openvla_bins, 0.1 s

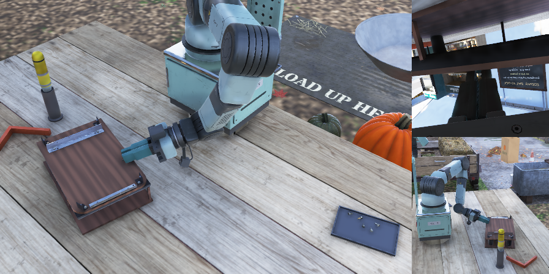R -205 47 1136, -93 36 -2, 26 63 -73, 6. Camera 871, -1 -75 -66

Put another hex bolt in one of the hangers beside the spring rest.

129 126 124 126 139 118 0
